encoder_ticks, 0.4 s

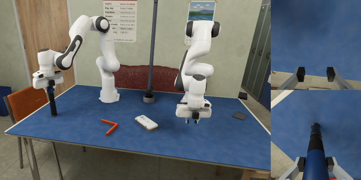R joints -36 -1 -4 140 -2 41 82, 426 -667 207, -2 -2 -100, -87 50 1, 37. L joints 12 6 -5 148 1 25 16, 501 310 120, 1 0 -100, -18 98 0, 40. Camera 1489 128 681, -92 -16 -36, -18 98 2
1643,2039,2001,3640,2022,2514,2982,37,2179,2120,1994,3737,2064,2333,2227,40

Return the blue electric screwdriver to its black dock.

1643,2039,2000,3642,2039,2509,2968,56,2179,2121,1994,3737,2064,2334,2227,40
